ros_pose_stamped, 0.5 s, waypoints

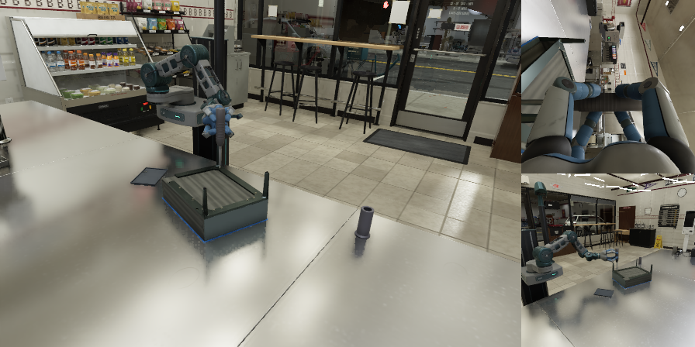R 437 609 1010, 64 77 3, 52 -46 72, 40, tips 0 -30 155, 29 0 155, 0 29 155, -29 0 155. Base. Camera 1318 1384 1358, -76 -51 -41, -58 82 5
pose: {position: {x: 0.4367, y: 0.6093, z: 1.0102}, orientation: {x: -0.466, y: -0.517, z: -0.718, w: 0.025}}
gripper: {position: 0.0403}
thumb: {thumb_x: 0.0000, thumb_y: -0.0303, thumb_z: 0.1548}
index: {index_x: 0.0294, index_y: 0.0000, index_z: 0.1552}
middle: {middle_x: 0.0000, middle_y: 0.0290, middle_z: 0.1554}
ring: {ring_x: -0.0290, ring_y: 0.0000, ring_z: 0.1546}
base: {forward: 0.0000, left: 0.0000, turn_left: 0.000}

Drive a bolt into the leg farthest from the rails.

pose: {position: {x: 0.4340, y: 0.6101, z: 1.0063}, orientation: {x: -0.468, y: -0.518, z: -0.715, w: 0.026}}
gripper: {position: 0.0258}
thumb: {thumb_x: 0.0010, thumb_y: -0.0148, thumb_z: 0.1485}
index: {index_x: -0.0036, index_y: 0.0050, index_z: 0.1366}
middle: {middle_x: 0.0070, middle_y: -0.0030, middle_z: 0.1373}
ring: {ring_x: -0.0023, ring_y: 0.0050, ring_z: 0.1407}
